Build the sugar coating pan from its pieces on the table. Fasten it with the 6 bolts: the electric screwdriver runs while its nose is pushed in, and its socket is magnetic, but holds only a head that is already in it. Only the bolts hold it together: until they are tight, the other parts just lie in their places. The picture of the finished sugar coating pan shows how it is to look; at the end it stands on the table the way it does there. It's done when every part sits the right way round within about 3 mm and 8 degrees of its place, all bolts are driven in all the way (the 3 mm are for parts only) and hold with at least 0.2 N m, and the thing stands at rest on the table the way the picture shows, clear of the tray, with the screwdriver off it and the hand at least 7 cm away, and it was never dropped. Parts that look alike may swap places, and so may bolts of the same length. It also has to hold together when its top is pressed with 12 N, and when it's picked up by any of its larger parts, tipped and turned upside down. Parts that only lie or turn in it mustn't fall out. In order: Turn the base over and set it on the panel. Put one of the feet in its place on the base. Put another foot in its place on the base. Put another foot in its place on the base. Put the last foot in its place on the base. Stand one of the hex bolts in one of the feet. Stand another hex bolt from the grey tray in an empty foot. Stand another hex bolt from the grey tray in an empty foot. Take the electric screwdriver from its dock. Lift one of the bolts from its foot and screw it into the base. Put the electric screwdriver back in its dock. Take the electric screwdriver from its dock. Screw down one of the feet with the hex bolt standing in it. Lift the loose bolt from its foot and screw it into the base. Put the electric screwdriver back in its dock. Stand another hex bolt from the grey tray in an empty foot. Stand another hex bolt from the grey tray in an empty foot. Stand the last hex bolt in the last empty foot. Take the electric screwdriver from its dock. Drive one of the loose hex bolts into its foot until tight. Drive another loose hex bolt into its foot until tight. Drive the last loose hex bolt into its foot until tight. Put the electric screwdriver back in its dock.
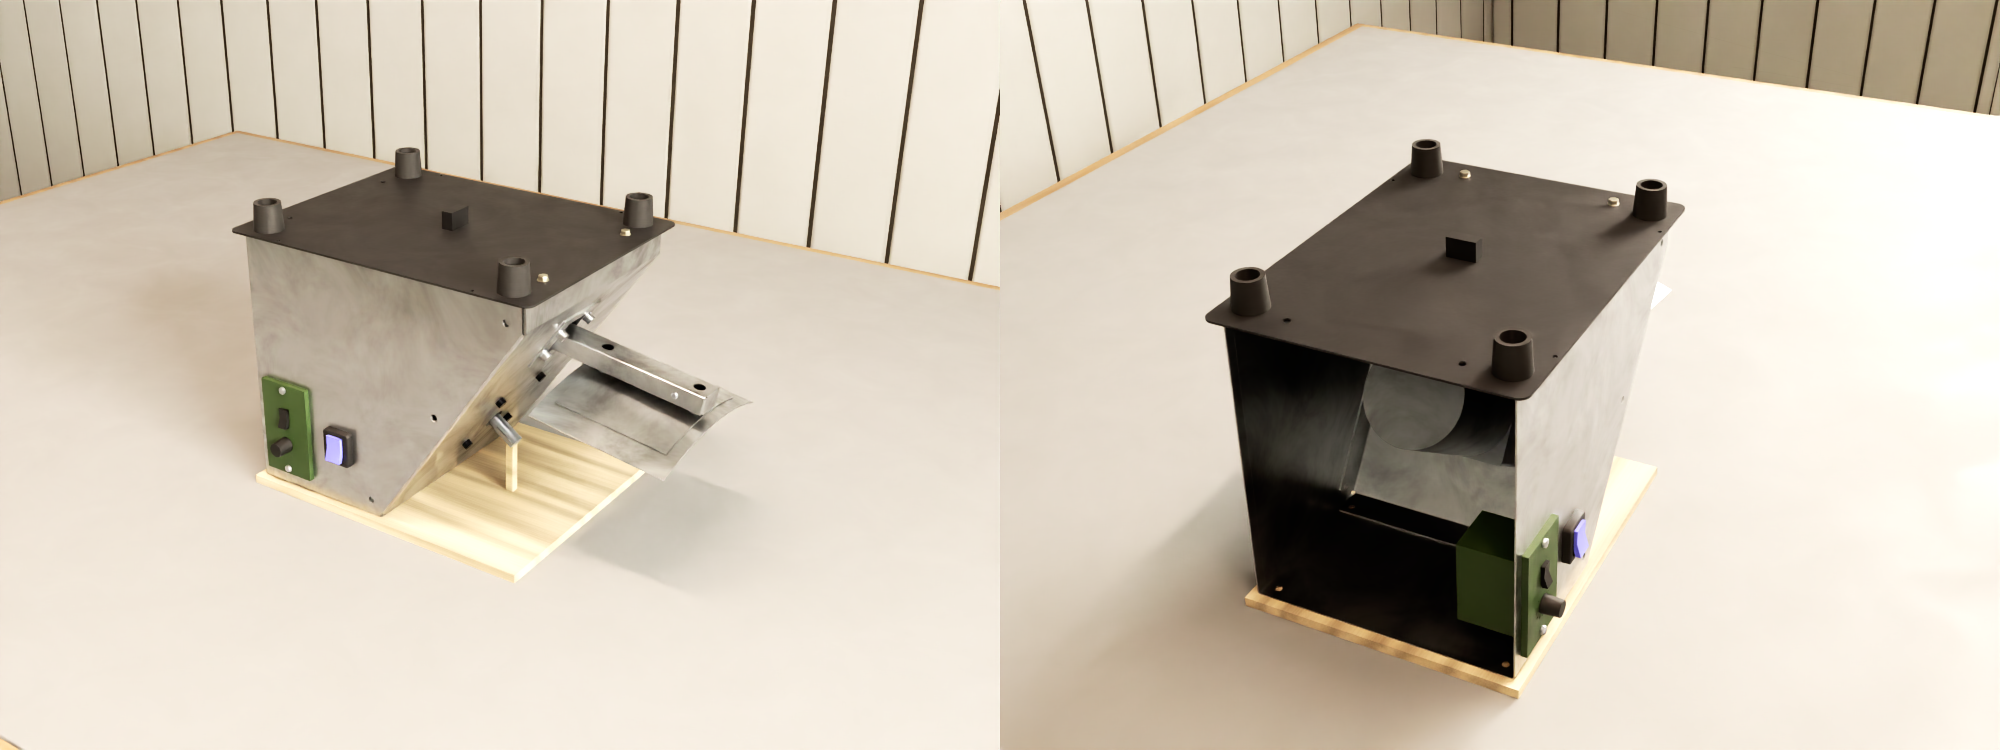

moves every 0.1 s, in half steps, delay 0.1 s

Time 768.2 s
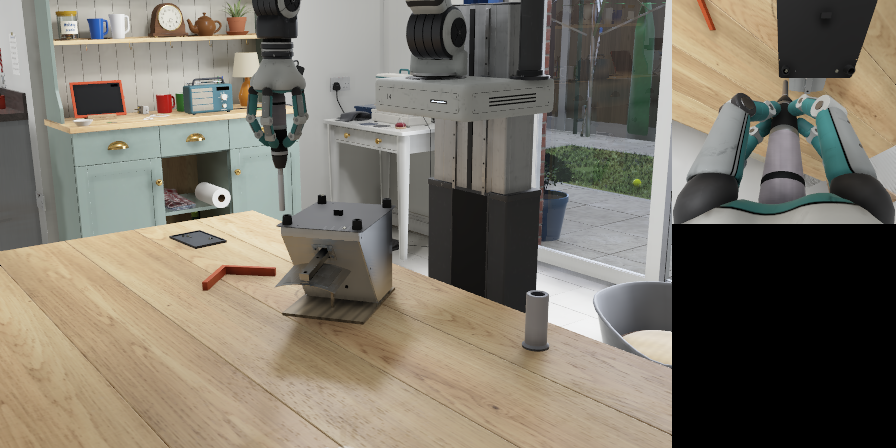C515 R472555625498600499527500404025t500480645i520494646m512517646r488517646l481495646e527437694

R509506523
R504506512502498501500
hold
R502498504
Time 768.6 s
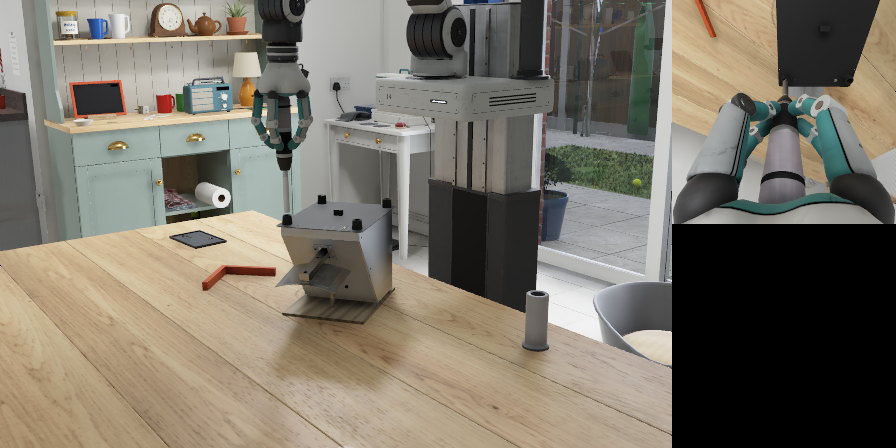C515 R474557629498600499528500404025t500480645i520494646m512517646r488517646l481495646e528436696

R502496504
hold
hold
hold
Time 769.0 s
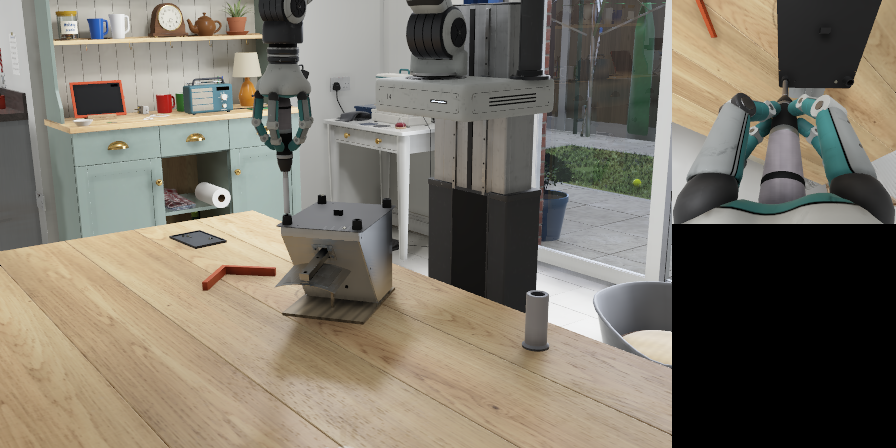C515 R474558629497600500528500404025t500480645i520494646m512517646r488517646l481495646e528436695

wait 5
R501498503
hold
R501496503r514483488
hold
R501496503
hold
Rl530511476
hold
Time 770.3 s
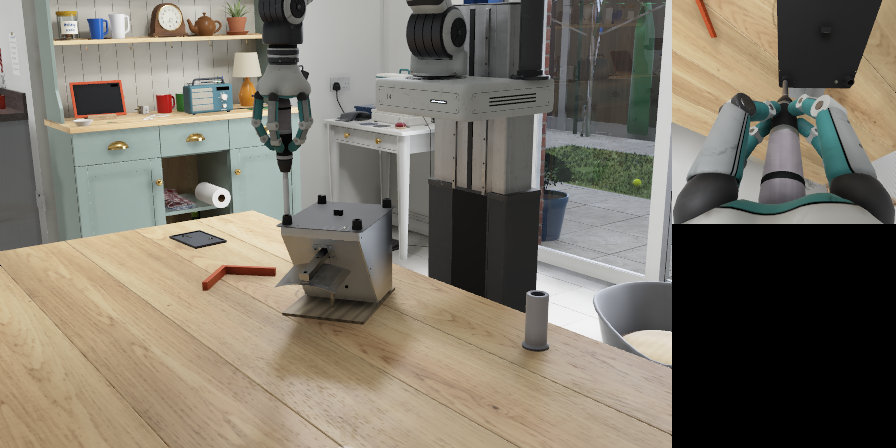C515 R474558629497600500528500404025t500480645i520494646m512517646r488517646l481495646e528436695

hold
R502498504
Rm482476480
R501496503
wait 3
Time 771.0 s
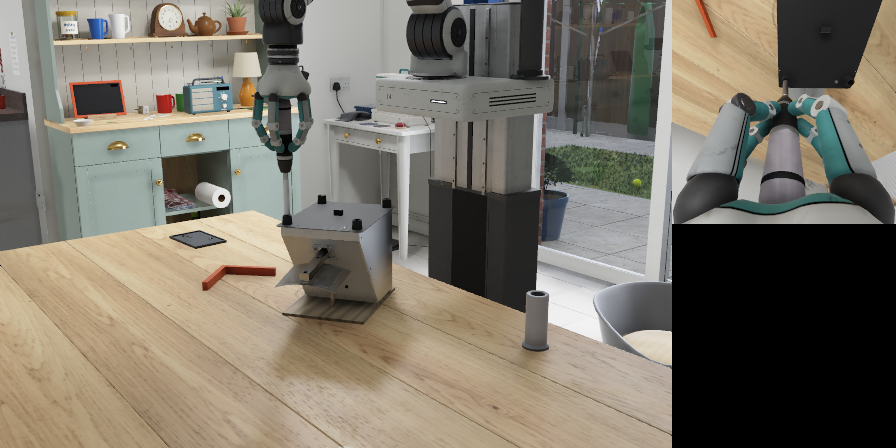C515 R474558629497600500528500404025t500480645i520494646m512518646r488517646l481495646e528436695

hold
Rr513482488
Rt500514492m483475480
hold
hold
Rr514483488
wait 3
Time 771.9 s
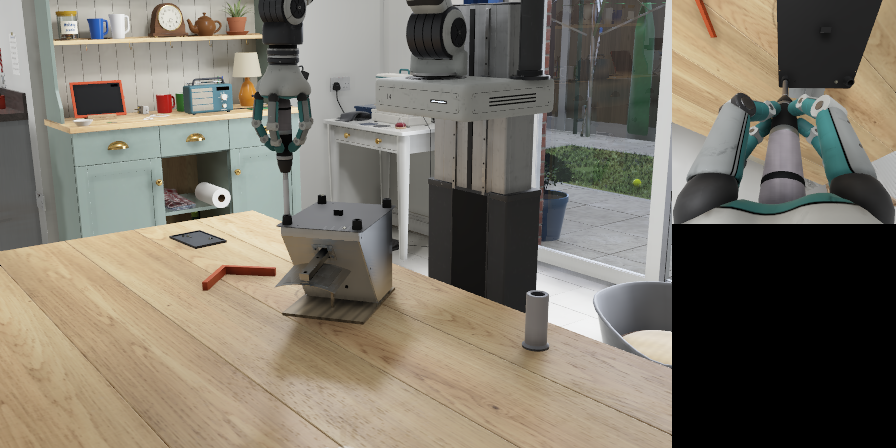C515 R474558629497600500528500404025t500480645i520494646m512517646r488517646l481495646e528436695

R501498503
hold
R501496503
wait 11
R501498506
hold
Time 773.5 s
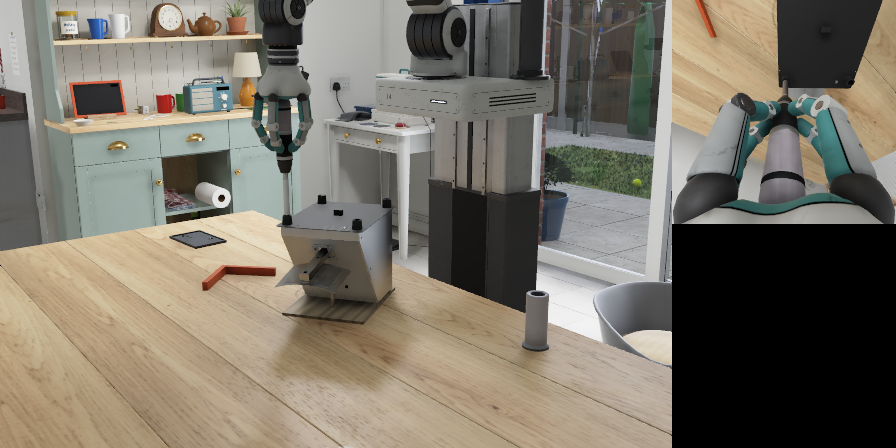C515 R474558629497600500528500404025t500480645i520494646m512517646r488517646l481495646e527436695

R501496503
Rr513483488
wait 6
R501498503
hold
hold
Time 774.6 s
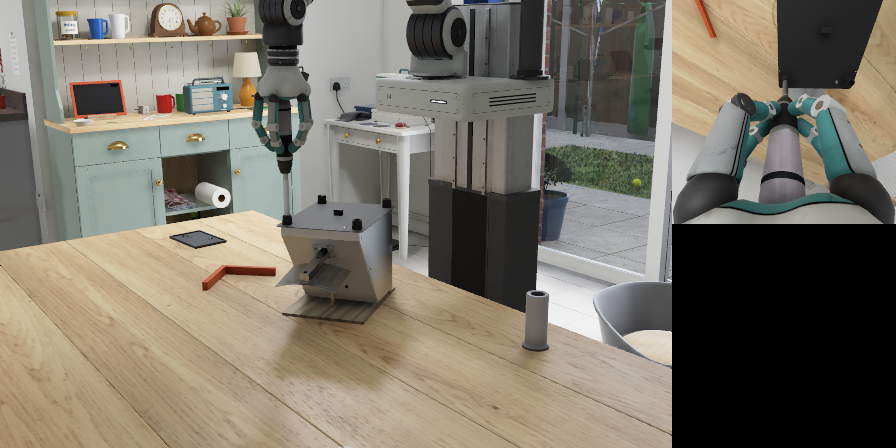C515 R474559629497600500528500404025t500480645i520494646m512517646r488517646l481495646e527437695

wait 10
Rm482475479
R502498504
hold
R501496503
hold
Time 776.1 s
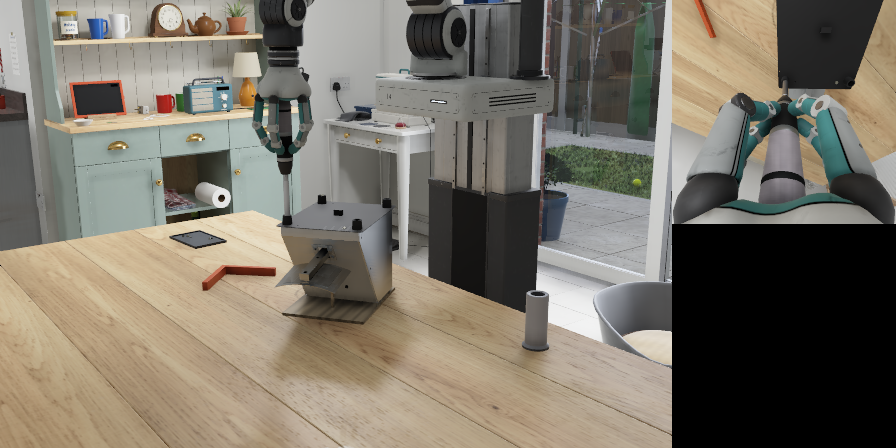C515 R474559629497600500528500404025t500480645i520494646m512517646r488517646l481494646e527437695

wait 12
Rt500513493
R501498503
hold
hold
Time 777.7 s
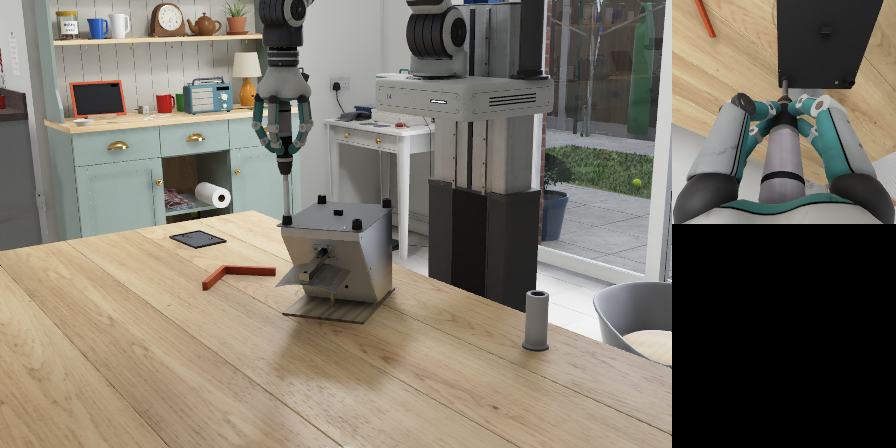C515 R474559629497600500528500404025t500480645i520494646m512517646r488517646l481495646e527437695

hold
Rl531512475
hold
hold
hold
hold
hold
Rm483474479
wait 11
Rm482475479
hold
Ri475513482
hold
hold
hold
hold
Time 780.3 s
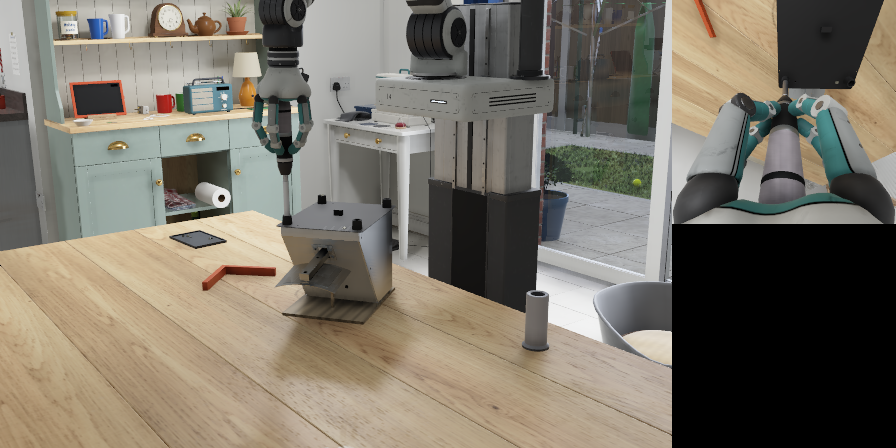C515 R474559629497600500528500404025t500480645i520494646m512517646r488517646l481495646e527437695

hold
Ri475512482
hold
hold
hold
hold
hold
hold
Rm482474478
hold
hold
hold
hold
hold
hold
hold
Rr513484489
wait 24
R501498503
hold
R499498504
R499498504
hold
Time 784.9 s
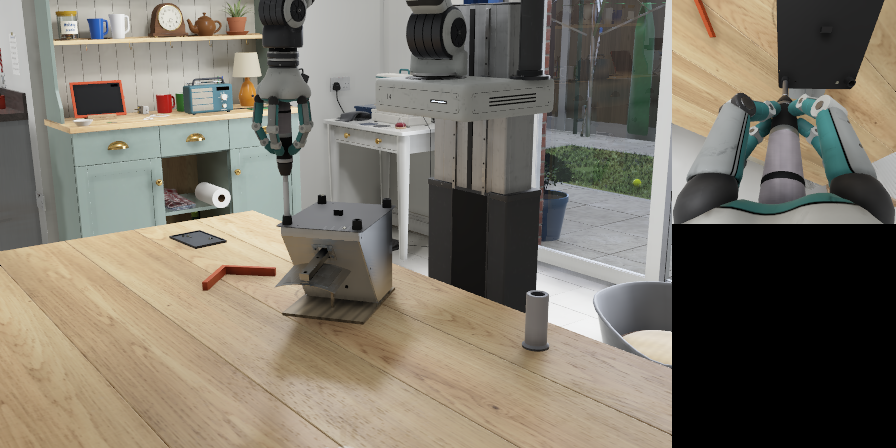C515 R474559629497600500528500404025t500480645i520494646m512517646r488517646l481495646e527437695

hold
hold
hold
hold
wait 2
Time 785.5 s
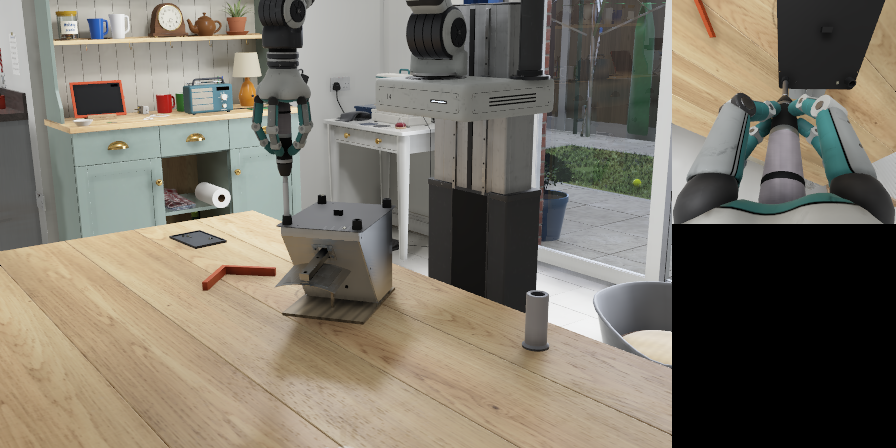C515 R474560629497600500528500404025t500480645i520494646m512517646r488517646l481495646e527437695

hold
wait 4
R502498504
Rm483473478
R501500503t500512494
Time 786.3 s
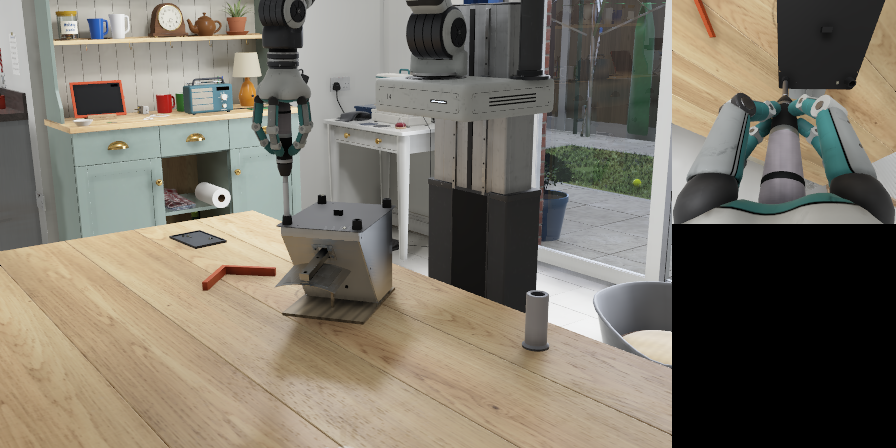C515 R474560629497600500528500404025t500480645i520494646m512517646r488517646l481495646e527437695

hold
hold
Rm482474478
hold
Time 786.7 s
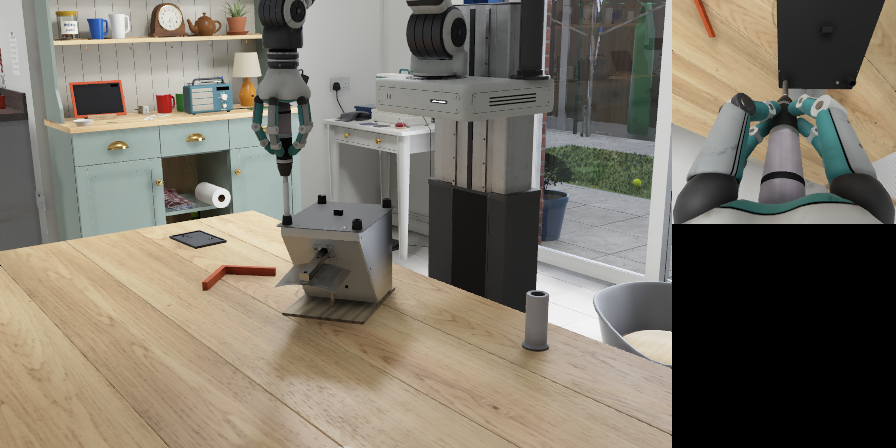C515 R474560629498600500528500404025t500480646i520494646m512517646r488517646l481495646e527437694

hold
hold
R502498504
hold
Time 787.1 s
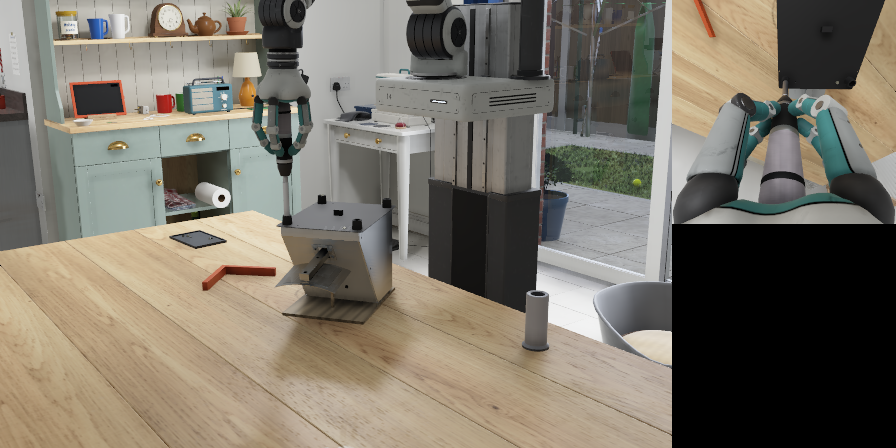C515 R474560629498600500528500404025t500480646i520494646m512517646r488517646l481495646e527437694

Ri475511483
hold
hold
hold
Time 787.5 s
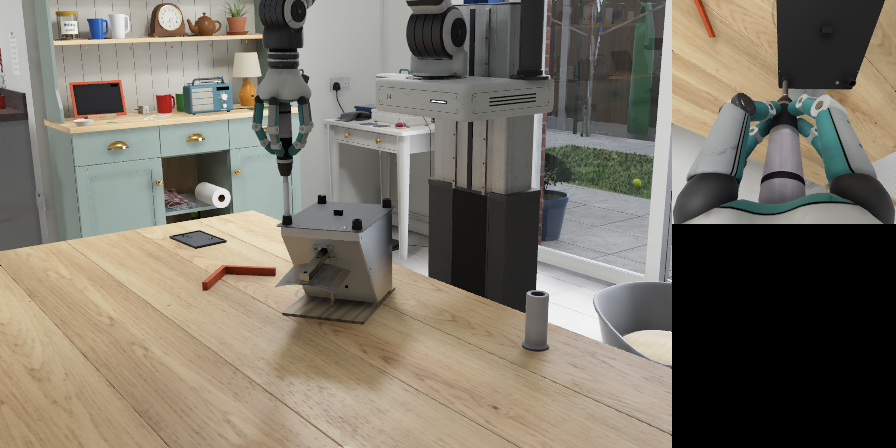C515 R474560629497600499528500404025t500480646i520494646m512517646r488517646l481495646e527437695

hold
hold
Ri475512483
hold
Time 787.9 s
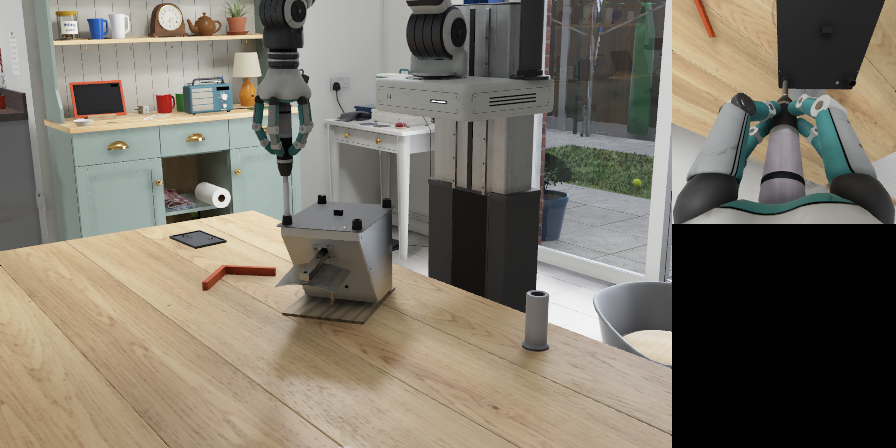C515 R474560629497600499528500404025t500480646i520494646m512517646r488517646l481495646e527437695

R501496503
hold
R501498503
hold
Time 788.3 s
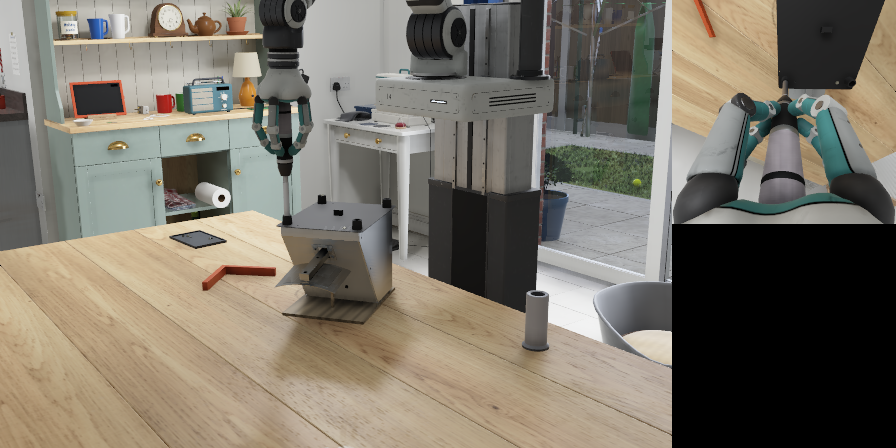C515 R474560629497600500528500404025t500480646i520494646m512517646r488517646l481495646e527437695

hold
hold
hold
hold
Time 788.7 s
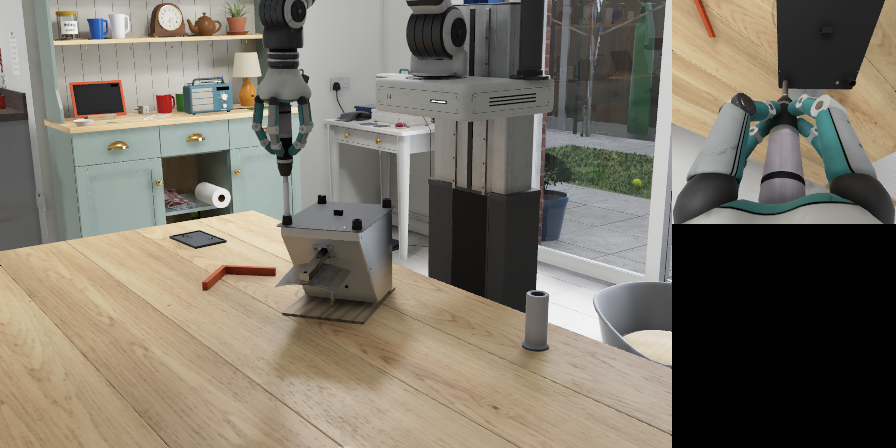C515 R474560629497600500528500404025t500480646i520494646m512517646r488517646l481495646e527437695

hold
hold
hold
hold
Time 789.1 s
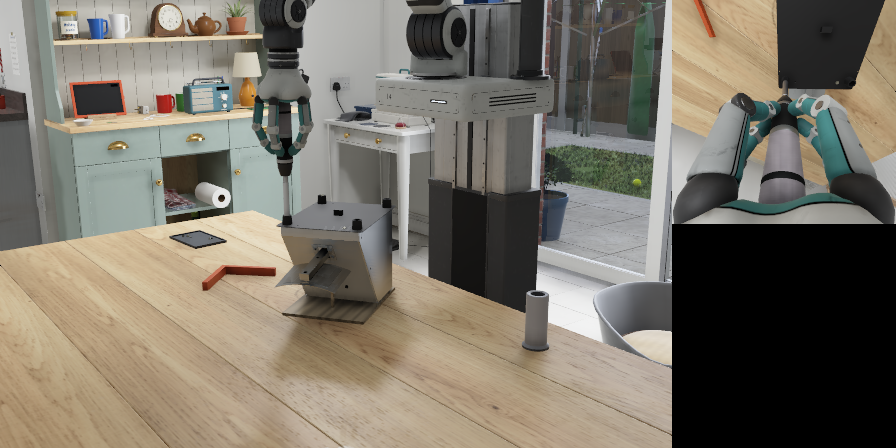C515 R474560629497600500528500404025t500480646i520494646m512517646r488517646l481495646e527437695

hold
hold
hold
hold
